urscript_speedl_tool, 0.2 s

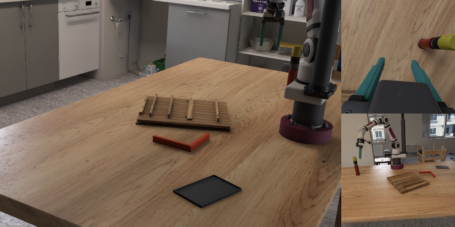R 427 342 1955, 3 97 23, 99 -1 -12, 56. Camera 567, 2 32 95, 100 -6 0

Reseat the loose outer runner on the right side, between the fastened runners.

speedl(in_tool([-0.103, -0.200, 0.023, -0.01, -0.13, -0.03]), a=5)
rq_move(103)
